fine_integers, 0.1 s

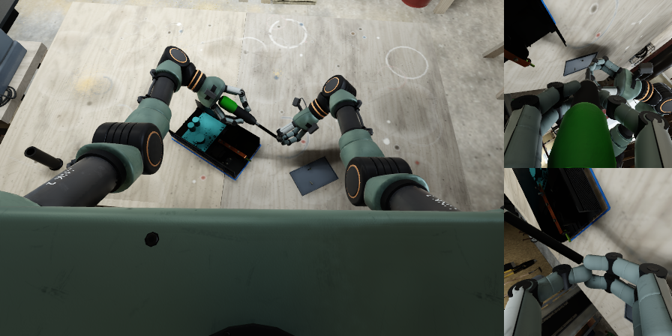R 486 -89 102, -30 63 -71, 29 -65 -70, 0, tips 0 -5 129, 12 4 130, -12 3 130. L 539 35 185, -28 -79 -55, 57 -60 56, 20, tips 0 19 145, 12 -17 146, -12 -19 146. Base. Camera 112 1 830, 36 0 -93, 1 -100 0
48636,-8854,10222,-23248,-4994,2231,0,0,-461,12856,1152,376,13008,-1151,254,12984,53892,3465,18529,21660,5416,-6653,1975,0,1896,14461,1152,-1656,14588,-1151,-1921,14570,0,0,0

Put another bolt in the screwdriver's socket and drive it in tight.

48653,-8762,10274,-23240,-5004,2210,0,0,-61,12563,1152,3,12788,-1151,-55,12782,53876,3558,18572,21662,5642,-6803,500,0,-1086,12878,1152,678,13559,-1152,786,13358,0,3,2
